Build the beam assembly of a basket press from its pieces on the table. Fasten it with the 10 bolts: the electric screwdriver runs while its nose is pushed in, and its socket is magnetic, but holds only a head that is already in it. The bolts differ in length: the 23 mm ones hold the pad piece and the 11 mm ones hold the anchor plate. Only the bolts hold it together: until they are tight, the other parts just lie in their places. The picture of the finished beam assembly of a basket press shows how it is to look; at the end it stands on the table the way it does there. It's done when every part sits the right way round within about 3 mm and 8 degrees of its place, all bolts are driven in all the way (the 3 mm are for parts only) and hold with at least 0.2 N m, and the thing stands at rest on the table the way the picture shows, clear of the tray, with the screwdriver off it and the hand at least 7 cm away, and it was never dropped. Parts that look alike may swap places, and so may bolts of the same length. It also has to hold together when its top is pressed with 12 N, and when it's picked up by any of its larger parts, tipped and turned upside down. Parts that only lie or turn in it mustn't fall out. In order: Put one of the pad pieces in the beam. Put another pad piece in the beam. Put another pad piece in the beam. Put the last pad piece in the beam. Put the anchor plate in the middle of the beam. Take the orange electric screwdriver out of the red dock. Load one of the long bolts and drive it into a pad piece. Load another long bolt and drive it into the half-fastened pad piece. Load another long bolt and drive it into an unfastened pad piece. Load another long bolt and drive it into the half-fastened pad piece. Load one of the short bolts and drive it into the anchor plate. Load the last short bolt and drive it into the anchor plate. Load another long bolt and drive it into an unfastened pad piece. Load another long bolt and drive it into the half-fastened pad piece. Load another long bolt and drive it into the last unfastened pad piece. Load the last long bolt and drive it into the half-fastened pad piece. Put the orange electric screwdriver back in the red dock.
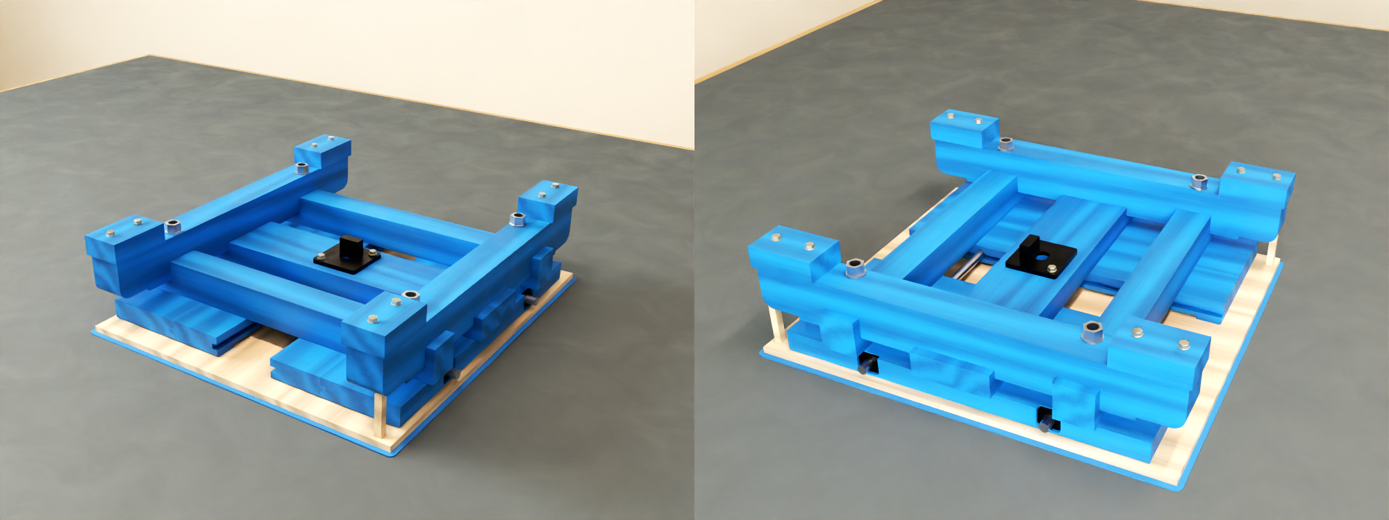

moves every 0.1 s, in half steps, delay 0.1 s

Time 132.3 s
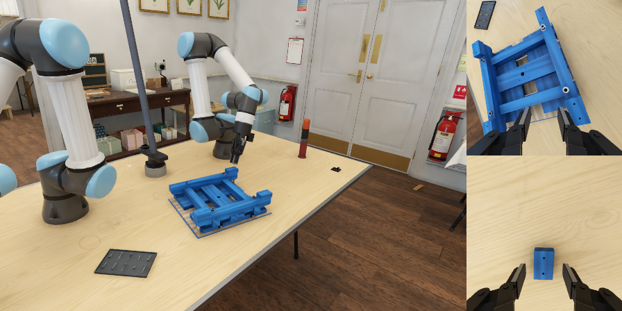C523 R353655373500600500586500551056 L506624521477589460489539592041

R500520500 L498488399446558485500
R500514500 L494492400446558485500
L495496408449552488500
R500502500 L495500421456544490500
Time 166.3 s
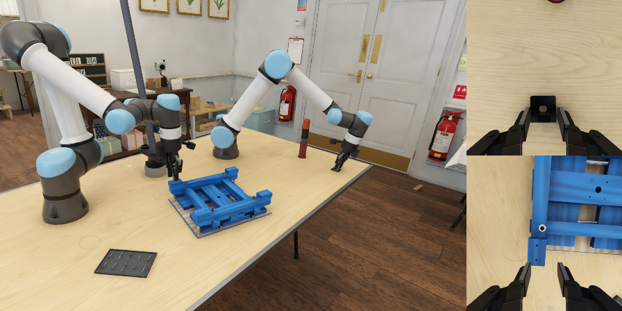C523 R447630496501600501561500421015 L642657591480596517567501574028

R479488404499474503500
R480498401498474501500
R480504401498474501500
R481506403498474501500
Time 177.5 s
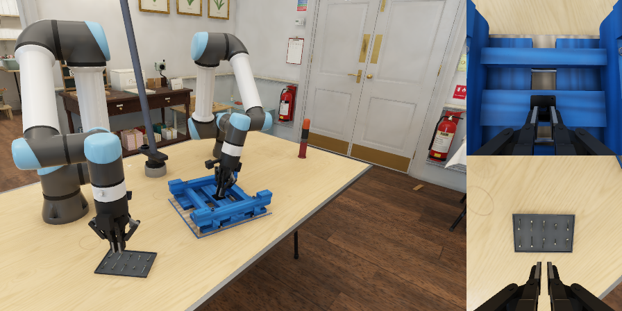C523 R429638406500600502600500493009 L493646498477596486447500585017

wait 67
L500504500
L500502500500500500514
L500500500500500500510
hold
hold
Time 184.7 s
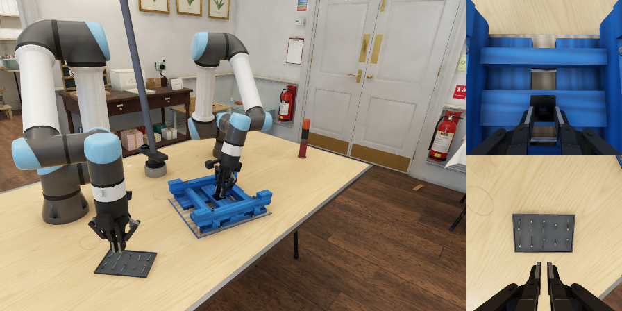C523 R429638406500600502600500493009 L493646498477596486447500585027

hold
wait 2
L501496502
L503490501
L504480505
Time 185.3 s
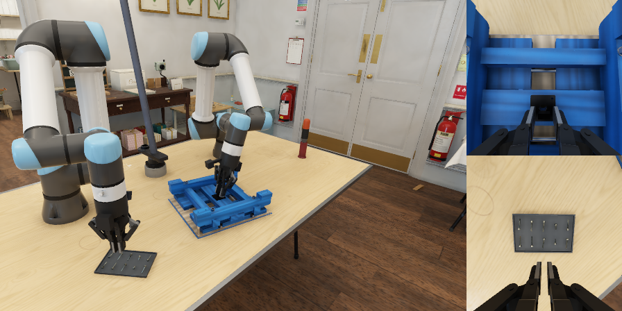C523 R429638406500600502600500493009 L493645498477596485447500585027

L508468510502498499540
L520454521502496499540
L531446534502496499540
L542446547504494499513
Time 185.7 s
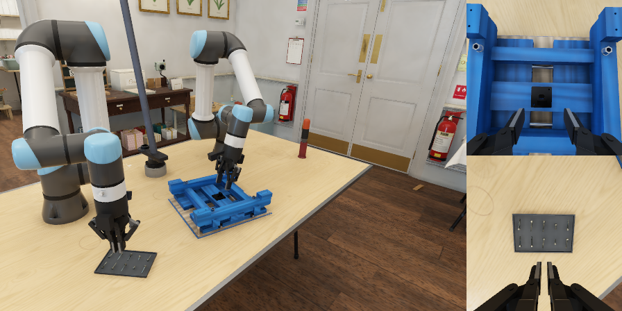C523 R429638406500600502600500493009 L497636502478596485445500584066

L550450559506490498500
L558452569505490496500
L559458572505490496500
L562462574506490498500
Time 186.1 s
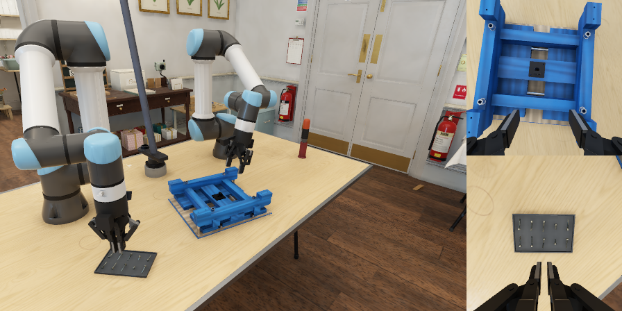C523 R429638406500600502600500493009 L509626516481597486439499579072

L562466574506490498500
L562468574507492495500
L564468573507492495500
L565470575505490496500
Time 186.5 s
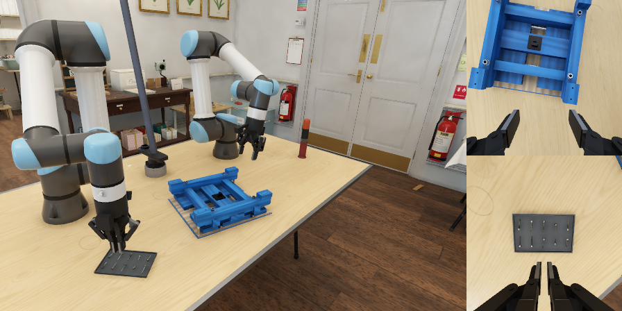C523 R429638406500600502600500494009 L522618532483598487434499575072

L565472577505490496500
L565472577508490497500
L566470579508490497500
L563472577507490495500
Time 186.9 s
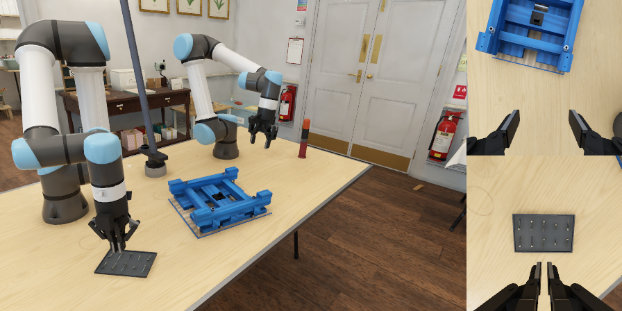C523 R429638406500600502600500494009 L536612549486598488428498569072

L563474575507490495500
L563476575506490498500
L565478577506490498500
L568476578507490495500
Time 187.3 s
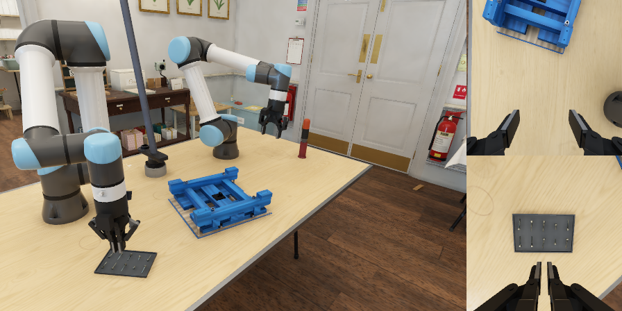C523 R429638406500600502600500493009 L550606566489599490423498564072

L568478578507490495500
L565480577506492498500
L565480577506490498500
L567480580505490496500
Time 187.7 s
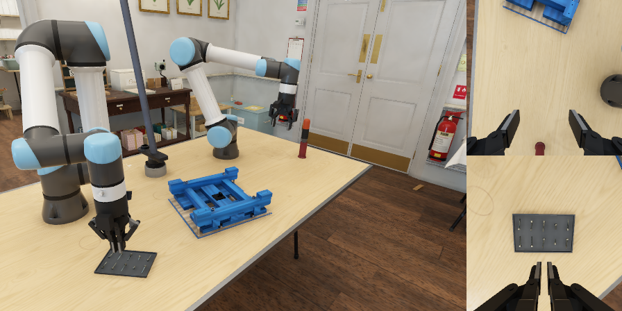C523 R429638406500600502600500493009 L564602582492599492419498558072

L567480580507490495500
L568482580507490495500
L568486580506490498500
L568486580506490498500
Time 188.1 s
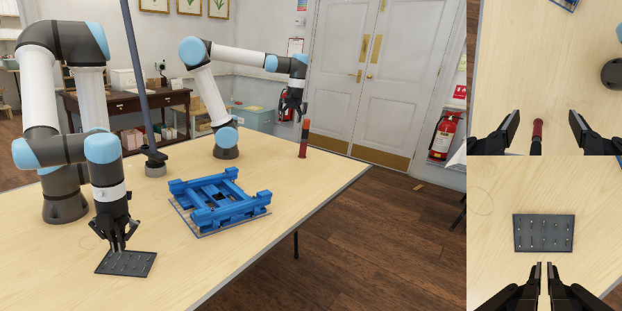C523 R429638406500600502600500493009 L578598600494600494414498552072

L566486579505490496500
L566490579505490496500
L569494582505490496500
L563502577505490496500
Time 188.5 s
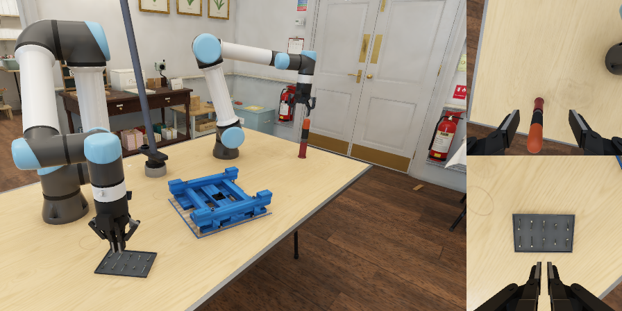C523 R429638406500600502600500493009 L592595617497600497411499545072

L559508572505492496500
L548518557505492496500
L536524542
L522522526502496499500
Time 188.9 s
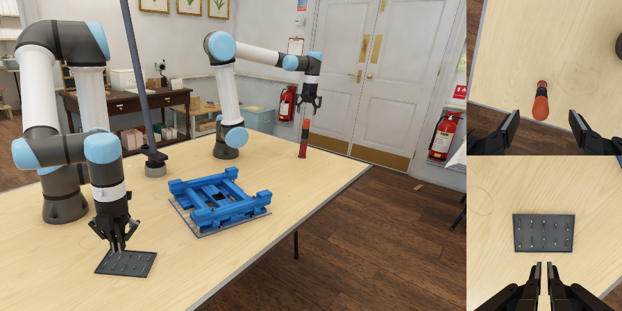C523 R429638406500600502600500493009 L603598630499600499408499540072

L510518511502498499500
L503510503
L500504500
hold
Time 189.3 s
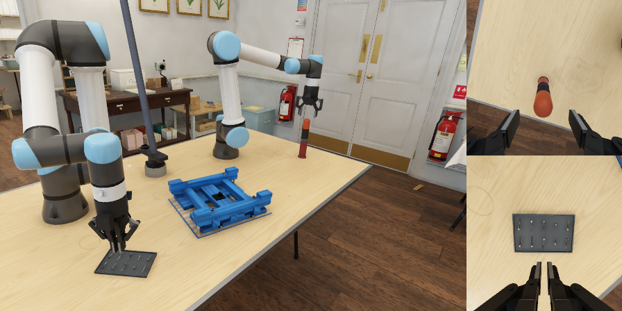C523 R429638406500600502600500494009 L604601632499600499408499539072

hold
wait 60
L500504500
L502510499
L503520501
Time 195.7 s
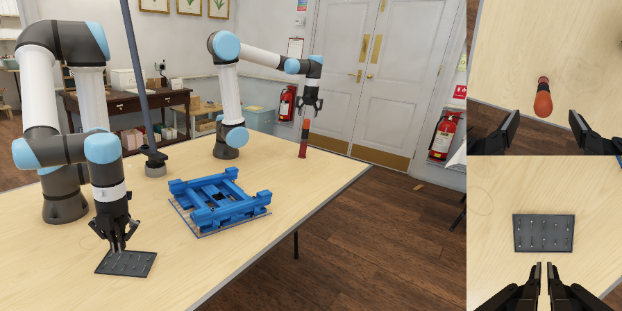C523 R429638406500600502600500494009 L604602632499600500408499539072

L503528503
L501534504499500498500
L501534502
L501534502
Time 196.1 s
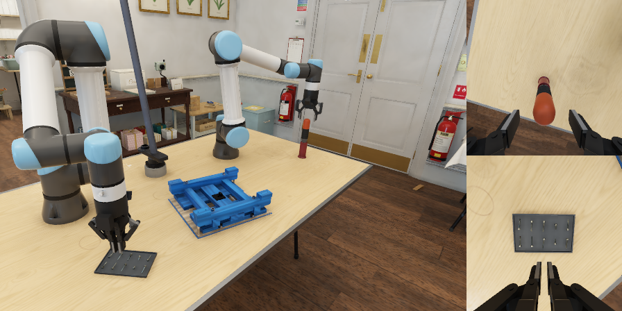C523 R429638406500600502600500493009 L605608632499600499408500539072

L500534500
L500532500
L499528498
L499522498
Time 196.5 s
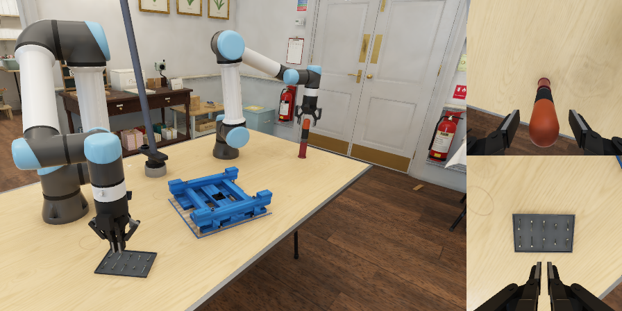C523 R429638406500600502600500493009 L605615632499600499408500539072

L500516500
hold
hold
L500500500500500500460
